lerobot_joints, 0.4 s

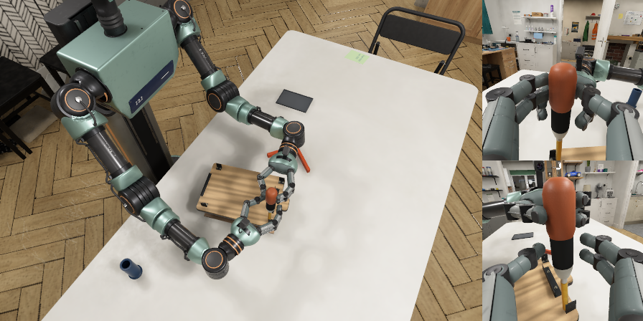R joints 39 14 52 100 -88 1, 649 -139 211, 19 98 -2, 98 -19 1, 44, tips 0 -31 146, 12 30 147, -12 30 147. L joints 41 -15 56 76 -73 8, 649 -128 256, 16 -99 -1, -99 -16 0, 27, tips 0 22 145, 12 -22 146, -12 -22 146. Torso joints 671. Base. Camera 829 -524 1088, -32 46 -83, 86 51 -5
{"right_j1.pos": 39.1, "right_j2.pos": 14.1, "right_j3.pos": 51.9, "right_j4.pos": 99.8, "right_j5.pos": -87.5, "right_j6.pos": 1.2, "right_grip.pos": 35, "right_thumb_x.pos": 0.0, "right_thumb_y.pos": -31.2, "right_thumb_z.pos": 146.0, "right_index_x.pos": 11.5, "right_index_y.pos": 29.7, "right_index_z.pos": 146.9, "right_middle_x.pos": -11.5, "right_middle_y.pos": 29.6, "right_middle_z.pos": 146.8, "left_j1.pos": 40.8, "left_j2.pos": -14.9, "left_j3.pos": 56.4, "left_j4.pos": 76.0, "left_j5.pos": -72.8, "left_j6.pos": 8.3, "left_grip.pos": 22, "left_thumb_x.pos": 0.0, "left_thumb_y.pos": 22.0, "left_thumb_z.pos": 144.9, "left_index_x.pos": 11.5, "left_index_y.pos": -22.5, "left_index_z.pos": 146.3, "left_middle_x.pos": -11.5, "left_middle_y.pos": -22.5, "left_middle_z.pos": 145.8, "t1.pos": 671.2, "forward.pos": 0.0, "left.pos": 0.0, "turn_left.pos": 0.0}

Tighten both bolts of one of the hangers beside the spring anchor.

{"right_j1.pos": 39.1, "right_j2.pos": 13.9, "right_j3.pos": 51.3, "right_j4.pos": 99.7, "right_j5.pos": -87.6, "right_j6.pos": 0.7, "right_grip.pos": 21, "right_thumb_x.pos": 0.0, "right_thumb_y.pos": -21.3, "right_thumb_z.pos": 146.0, "right_index_x.pos": 11.5, "right_index_y.pos": 20.4, "right_index_z.pos": 146.9, "right_middle_x.pos": -11.5, "right_middle_y.pos": 21.7, "right_middle_z.pos": 146.8, "left_j1.pos": 41.0, "left_j2.pos": -14.7, "left_j3.pos": 55.4, "left_j4.pos": 76.5, "left_j5.pos": -72.7, "left_j6.pos": 7.5, "left_grip.pos": 10, "left_thumb_x.pos": 0.0, "left_thumb_y.pos": -10.8, "left_thumb_z.pos": 128.1, "left_index_x.pos": 11.5, "left_index_y.pos": 4.8, "left_index_z.pos": 134.3, "left_middle_x.pos": -11.5, "left_middle_y.pos": 3.5, "left_middle_z.pos": 134.9, "t1.pos": 671.2, "forward.pos": 0.0, "left.pos": -0.1, "turn_left.pos": 0.0}
